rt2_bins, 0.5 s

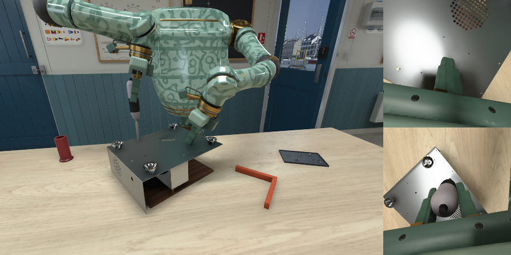R 386 -225 255, 6 -25 -97, -99 -12 -3, 31. L 456 -54 121, -26 -38 -89, -81 59 -1, 0. Base. Camera 980 -120 364, -93 13 -35, 14 99 -1

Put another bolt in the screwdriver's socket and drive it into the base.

0 126 128 131 127 126 128 207 128 128 128 128 128 128 255 128 128 128
